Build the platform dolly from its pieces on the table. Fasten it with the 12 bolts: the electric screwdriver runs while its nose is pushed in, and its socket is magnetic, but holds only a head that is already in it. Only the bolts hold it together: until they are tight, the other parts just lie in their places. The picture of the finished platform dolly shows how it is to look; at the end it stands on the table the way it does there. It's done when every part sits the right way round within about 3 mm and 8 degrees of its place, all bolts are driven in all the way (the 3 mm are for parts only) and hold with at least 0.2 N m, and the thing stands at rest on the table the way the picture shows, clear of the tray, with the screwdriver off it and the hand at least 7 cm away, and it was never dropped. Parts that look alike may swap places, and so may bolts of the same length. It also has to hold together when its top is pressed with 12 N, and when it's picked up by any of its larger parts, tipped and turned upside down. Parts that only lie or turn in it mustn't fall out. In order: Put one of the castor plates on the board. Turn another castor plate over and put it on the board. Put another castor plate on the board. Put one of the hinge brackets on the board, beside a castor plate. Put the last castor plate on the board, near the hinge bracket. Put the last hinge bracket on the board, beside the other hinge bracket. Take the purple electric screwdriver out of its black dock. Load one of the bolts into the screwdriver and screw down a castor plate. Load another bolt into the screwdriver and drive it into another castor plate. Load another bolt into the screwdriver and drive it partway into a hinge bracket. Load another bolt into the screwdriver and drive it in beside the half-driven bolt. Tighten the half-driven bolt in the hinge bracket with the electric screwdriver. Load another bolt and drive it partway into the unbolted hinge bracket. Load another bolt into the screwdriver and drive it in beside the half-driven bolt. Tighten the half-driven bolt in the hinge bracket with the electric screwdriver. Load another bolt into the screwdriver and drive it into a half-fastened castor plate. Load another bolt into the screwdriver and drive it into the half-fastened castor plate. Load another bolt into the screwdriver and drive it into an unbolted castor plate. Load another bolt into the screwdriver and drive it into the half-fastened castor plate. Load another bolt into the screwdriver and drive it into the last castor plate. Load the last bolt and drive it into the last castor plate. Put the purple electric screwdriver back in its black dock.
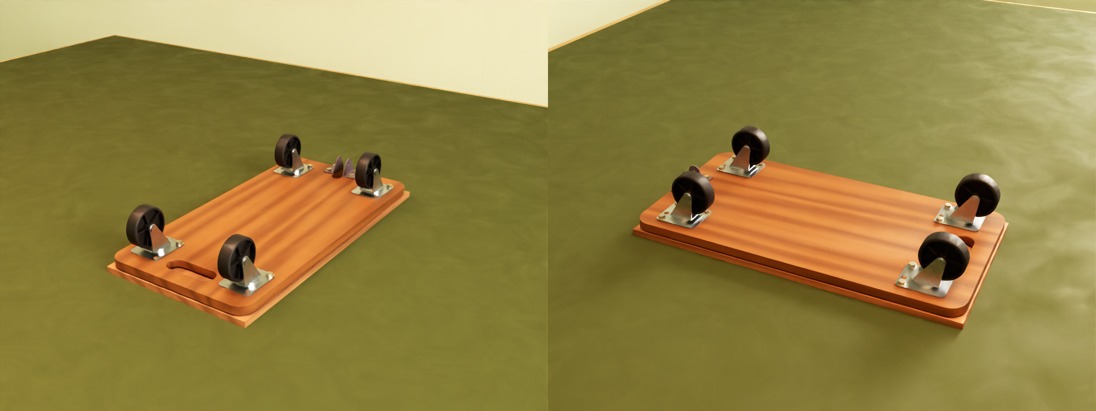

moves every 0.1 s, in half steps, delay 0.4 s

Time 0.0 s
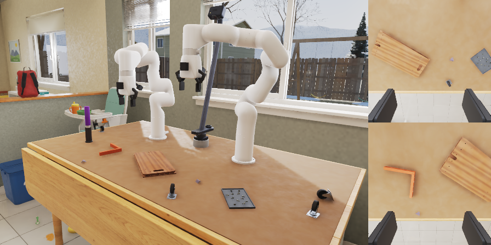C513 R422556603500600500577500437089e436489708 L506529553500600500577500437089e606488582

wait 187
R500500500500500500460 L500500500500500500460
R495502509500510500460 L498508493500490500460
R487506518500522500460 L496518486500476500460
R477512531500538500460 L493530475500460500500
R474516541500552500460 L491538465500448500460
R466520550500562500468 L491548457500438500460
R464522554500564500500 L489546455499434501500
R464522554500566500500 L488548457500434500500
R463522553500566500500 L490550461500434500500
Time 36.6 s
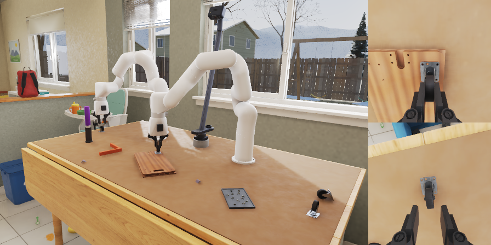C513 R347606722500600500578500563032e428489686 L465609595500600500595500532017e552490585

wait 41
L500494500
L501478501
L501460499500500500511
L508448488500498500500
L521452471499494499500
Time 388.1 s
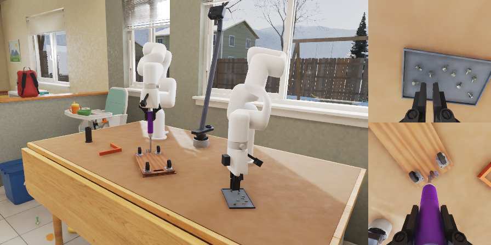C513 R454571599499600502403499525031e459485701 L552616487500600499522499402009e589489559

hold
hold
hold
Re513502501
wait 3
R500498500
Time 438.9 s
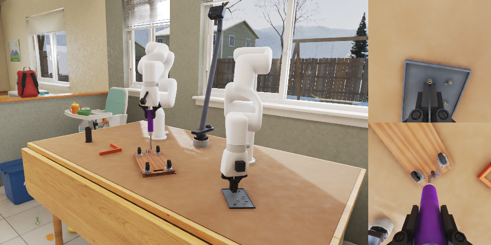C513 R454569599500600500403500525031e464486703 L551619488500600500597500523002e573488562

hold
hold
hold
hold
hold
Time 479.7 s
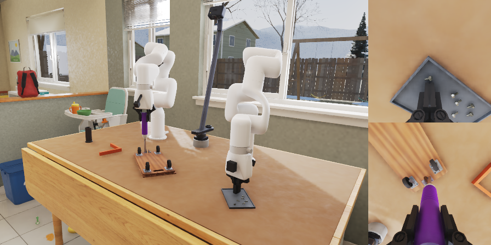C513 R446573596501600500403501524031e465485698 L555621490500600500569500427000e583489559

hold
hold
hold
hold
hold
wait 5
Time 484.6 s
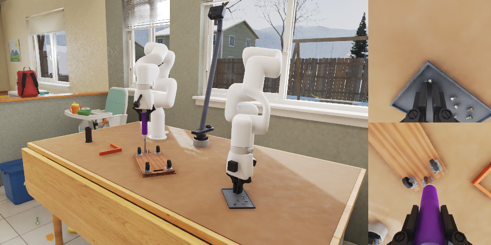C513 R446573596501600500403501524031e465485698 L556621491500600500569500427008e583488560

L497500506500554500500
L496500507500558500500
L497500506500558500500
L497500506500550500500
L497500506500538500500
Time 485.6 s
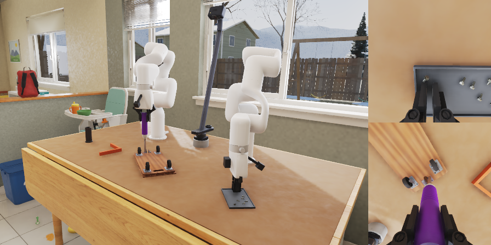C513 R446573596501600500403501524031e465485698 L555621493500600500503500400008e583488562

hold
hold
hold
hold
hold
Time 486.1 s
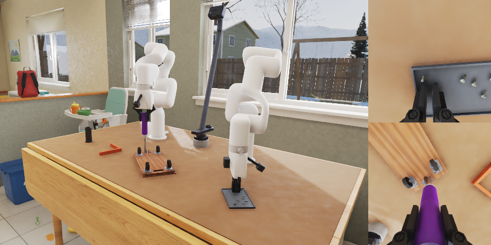C513 R446573596501600500403501524031e465485698 L555621493500600500499500400008e584488561

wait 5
L500500503500500500500
L502496504500504500500
L503496506500516500500
L506498508500530500500
L508500512500540500500e506498508
L509502517500546500500
L509504514500544500500
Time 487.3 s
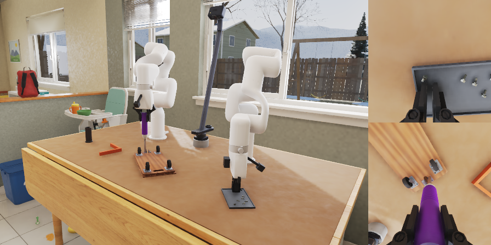C513 R446573596501600500403501524031e465485698 L555621494500600500496500400008e583488562

L508504510500536500500
L506504508501524499500
L505504507501512499500
L502506504500504500500
L503508503
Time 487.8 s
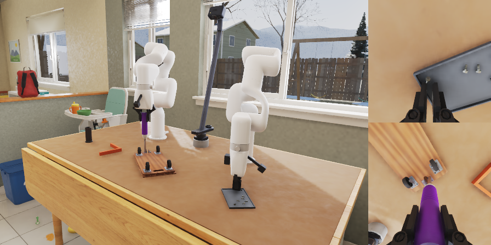C513 R446573596501600500403501524031e465485698 L556620496500600499459499409008e584487565

hold
hold
hold
hold
hold
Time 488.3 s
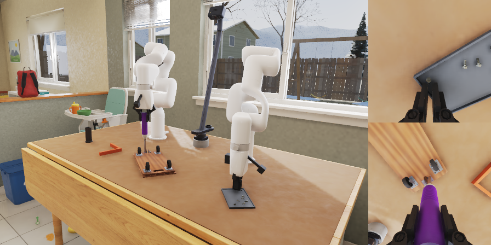C513 R446573596501600500403501524031e465485698 L557620497500600499451499413008e584487565

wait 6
L503506506
hold
L503508506
hold
hold
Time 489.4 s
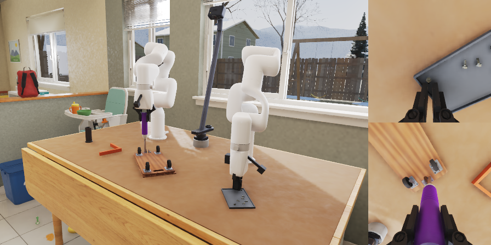C513 R446573596501600500403501524031e465485698 L557620497500600499451499413008e584487565

hold
hold
hold
hold
hold
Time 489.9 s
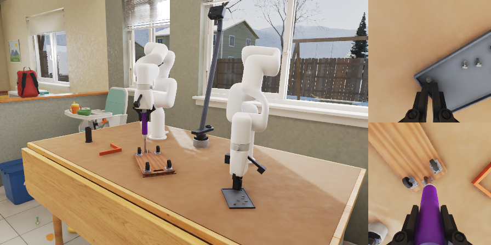C513 R446573596501600500403501524031e465485698 L557620497500600499451499413008e584487565

hold
hold
hold
L503506506
L502504507
L502506507
L500508506
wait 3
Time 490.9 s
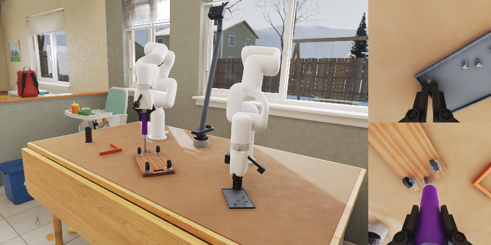C513 R446573596501600500403501524031e465485698 L557620497500600499451499413008e583487566

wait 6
L502508507
hold
L502506507
L502508507
L502510507
hold
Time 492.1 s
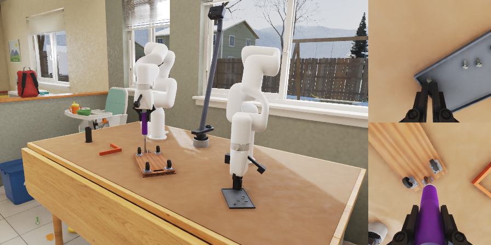C513 R446573596501600500403501524031e465485698 L557620497500600499451499413007e583487566

hold
hold
hold
hold
L502496507
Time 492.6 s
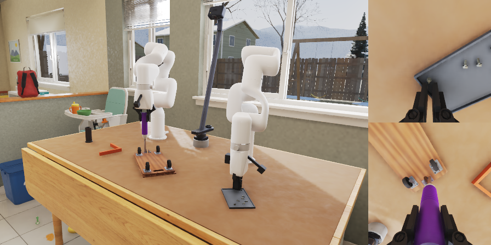C513 R446573596501600500403501524031e465485698 L557620497500600499451499413008e583487566

L500478506503500500504
L496456496500496500500
L491442486499490499500
L480450471500472500500
L469468451500452500500
L463480439503442500500
L461480435501444499500
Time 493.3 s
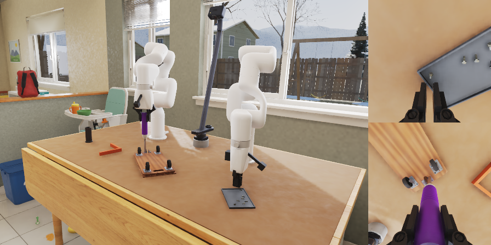C513 R446573596501600500403501524031e465485698 L556614497500600500453499412012e577485575

L473486449500456500500
L480490466500468500500
L489496482500482500500
hold
hold
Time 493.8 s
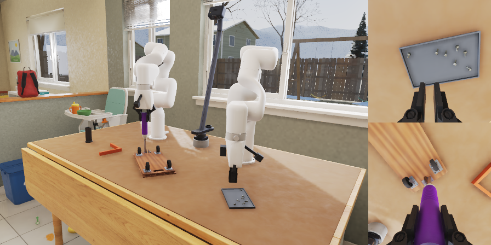C513 R446573596501600500403501524031e465485698 L548606484500600500495500400012e583487563

hold
hold
L500500500
hold
hold
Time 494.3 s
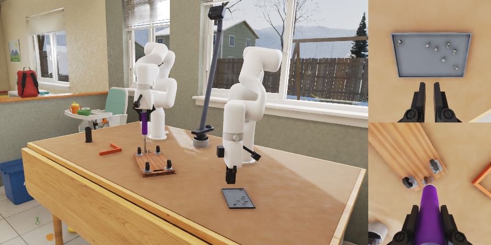C513 R446573596501600500403501524031e465485698 L546606480500600500506500400012e584488561

hold
hold
hold
hold
hold
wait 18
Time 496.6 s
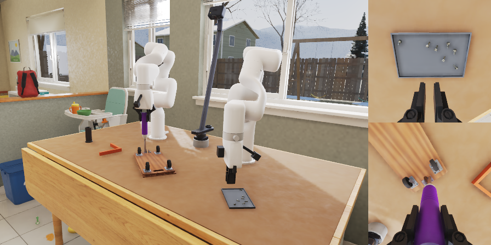C513 R446573596501600500403501524031e465485698 L546606480500600500506500400012e584488561

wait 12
L500498500
L501494499500512500500
L501488496500528500500
L503482494500544500500e506498505
L504478496500558500500
L506476497500564500500
L503476497500566500500
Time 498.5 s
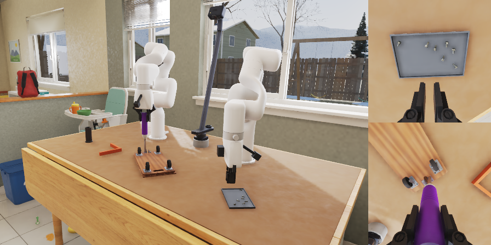C513 R446573596501600500403501524031e465485698 L546604480500600500497500400012e584488562

L505478494500568500500
L505484494503566500500
L505486494501568499500
L507490495500568500500e508500500
L507494495500568500500
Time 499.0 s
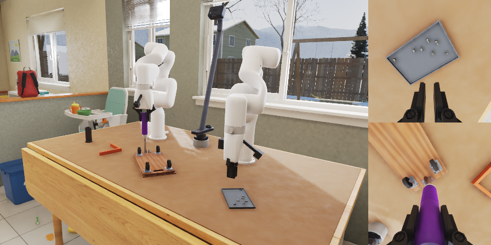C513 R446573596501600500403501524031e465485698 L547598479500600499441499419012e584487565

L508498497500568500500
L506500497500570500500
L510500495500566500500
L507500495501568501500
L504498496500570500500e518504492
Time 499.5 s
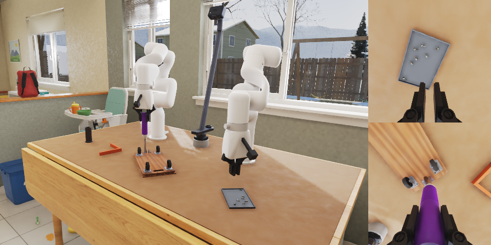C513 R446573596501600500403501524031e465485698 L549596477500600499404500472012e585487565

L505500494500568500500
L504500496500568500500
L506502497500568500500
L506506497500568500500
L508514497500568500500
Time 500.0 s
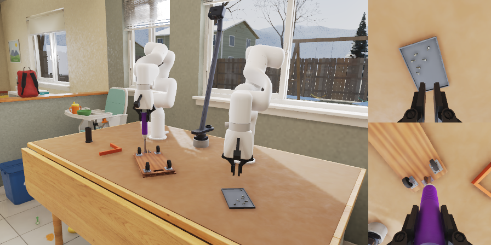C513 R446573596501600500403501524031e465485698 L551596476500600500406500535012e589488563

L504520496500566500500e536514476
L507530495500566500500
L507534495500566500500
L504542496500568500500
L505546494500568500500
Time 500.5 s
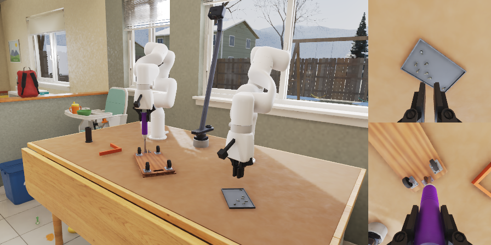C513 R446573596501600500403501524031e465485698 L552599475500600500447500585012e595490560

L508548494500562500500e536532463
L505544494499556499500
L506536497499544499500
L500522500500530500500
L503510500500512500500
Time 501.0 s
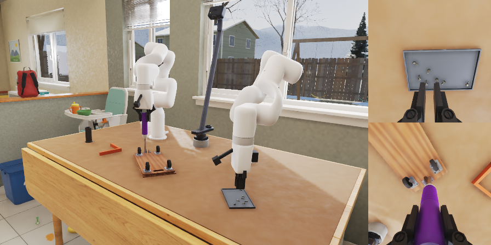C513 R446573596501600500403501524031e465485698 L554610473500600500507500600012e605497550

hold
hold
L500500500500500500500
hold
hold
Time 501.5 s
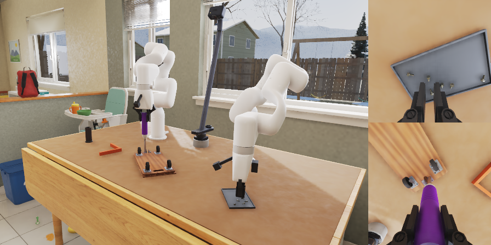C513 R446573596501600500403501524031e465485698 L555615473500600500530500595012e608500546

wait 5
L493506502
L482516505500498500500
L478522507500496500500
L485522505
L492516503
L496510502
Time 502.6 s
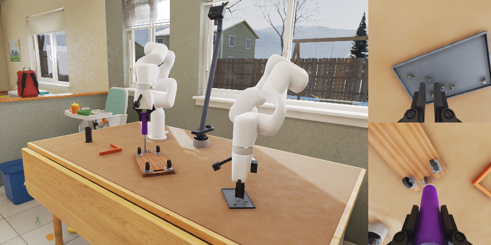C513 R446573596501600500403501524031e465485698 L553617473500600500530500595012e607501545

L497506500
L500506500
L499504499
L500504500
L501506501
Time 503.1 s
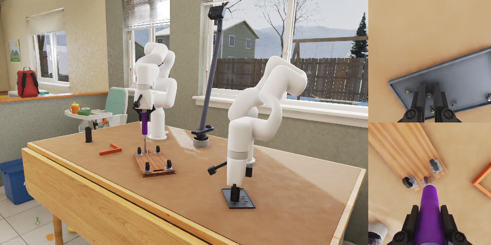C513 R446573596501600500403501524031e465485698 L550621474500600500529500596012e606503542

L500506503
hold
hold
hold
hold
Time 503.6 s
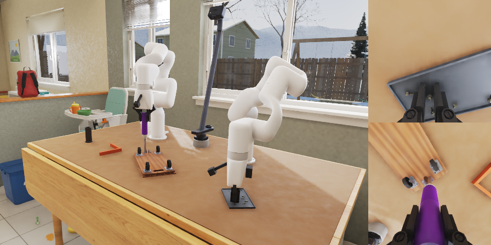C513 R446573596501600500403501524031e465485698 L550621474500600500529500596012e606503542

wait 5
L500506503500500500494
hold
hold
hold
hold
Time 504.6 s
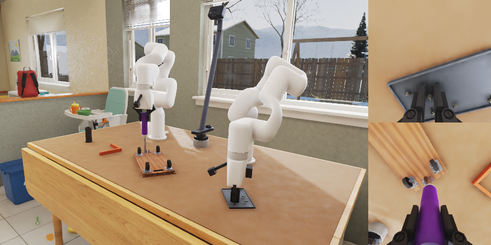C513 R446573596501600500403501524031e465485698 L550621474500600500528500596012e606503542

L500504500500500500497
hold
hold
hold
hold
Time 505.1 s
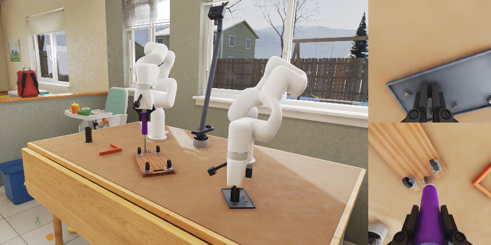C513 R446573596501600500403501524031e465485698 L550621474500600500529500596007e606503542

L503492500
L501480501
L492474512500494500500e499486518
L480480528500490500500
L466490550500484500500
L451496569500478500500
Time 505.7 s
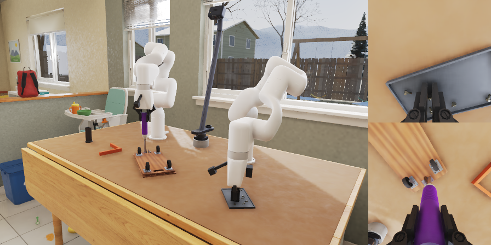C513 R446573596501600500403501524031e465485698 L550619474500600500528500596006e606502543

L442500579500474500500
L438496574500472500500
L445500572500474500500e467480524
L451504569500478500500
L466512553500482500500
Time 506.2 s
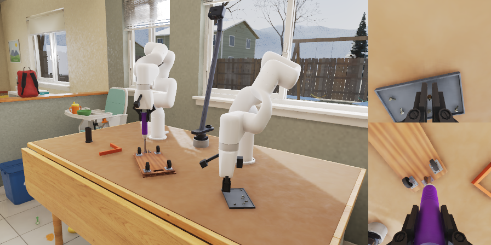C513 R446573596501600500403501524031e465485698 L540617489500600499511501599006e600495550

L477516531500490500500
L489518515501494501500
L494514503
L500512500
L500510500
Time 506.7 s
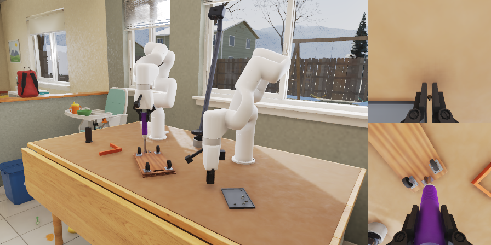C513 R446573596501600500403501524031e465485698 L529619504501600499493501600006e592491554

L500506500
L500504500
L500504500
hold
L500502500
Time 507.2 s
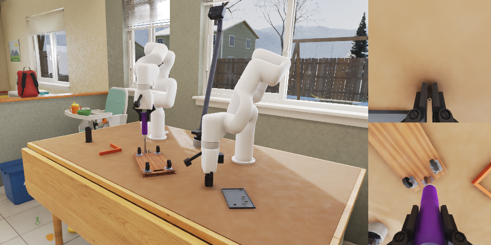C513 R446573596501600500403501524031e465485698 L528622505500600500492500600006e591493551

hold
hold
hold
hold
L499500501
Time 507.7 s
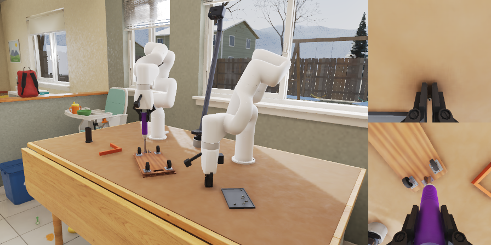C513 R446573596501600500403501524031e465485698 L528622505500600500492500600006e591493551

L499498501
L500498500500500500505
hold
L500500500
hold
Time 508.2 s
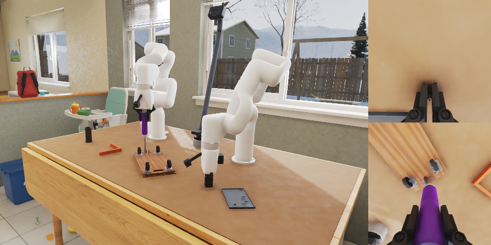C513 R446573596501600500403501524031e465485698 L528622505500600500492500600006e591493551

hold
hold
L504498501
L511494502
L520494502
L526498502
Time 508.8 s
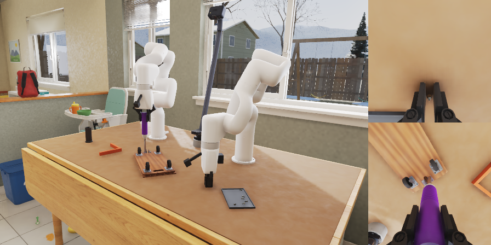C513 R446573596501600500403501524031e465485698 L528622505500600500492500600011e591493551

L526500502
L521502503
L513504501
L506504500
L501504501
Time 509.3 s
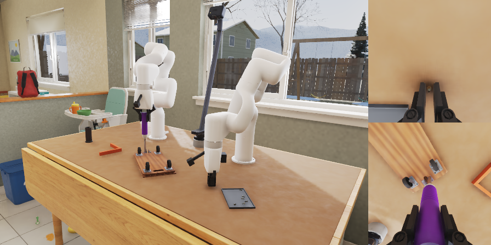C513 R446573596501600500403501524031e465485698 L532621506500600500492500600011e593491555

L500504500
hold
hold
L500502500
hold
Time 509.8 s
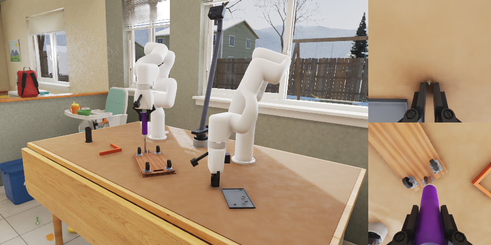C513 R446573596501600500403501524031e465485698 L535622506500600500492500600011e593491555

hold
hold
hold
hold
hold
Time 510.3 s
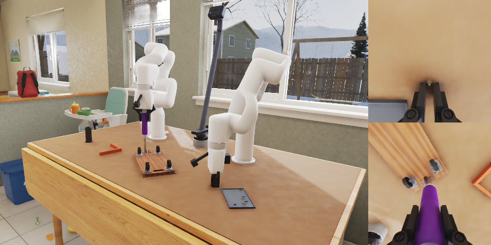C513 R446573596501600500403501524031e465485698 L535622506500600500492500600011e593491555

L500502500500500500494
L500502500500500500494
L500502500500500500495
L499500501500500500495
hold
L500500500
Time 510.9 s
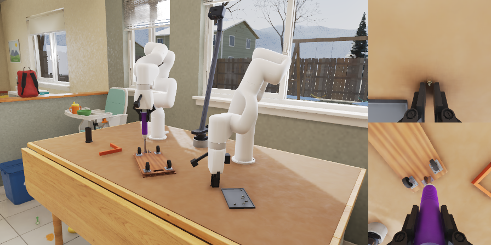C513 R446573596501600500403501524031e465485698 L535622506500600500492500600009e593491555

hold
hold
hold
L501494501
L501490501
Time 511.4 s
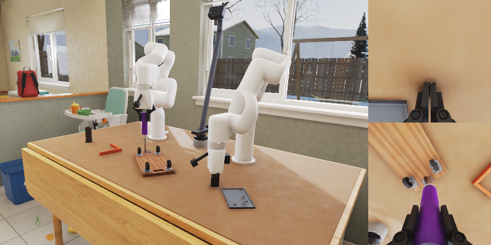C513 R446573596501600500403501524031e465485698 L535622506500600500492500600002e593491555

L500488500
L501490501
hold
hold
hold
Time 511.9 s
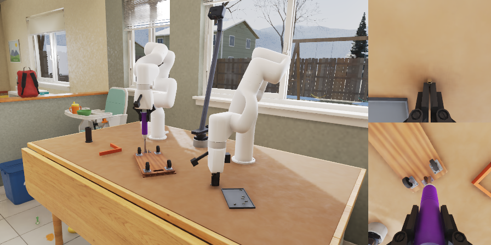C513 R446573596501600500403501524031e465485698 L535621506500600500492500600002e593490557

hold
hold
hold
hold
hold
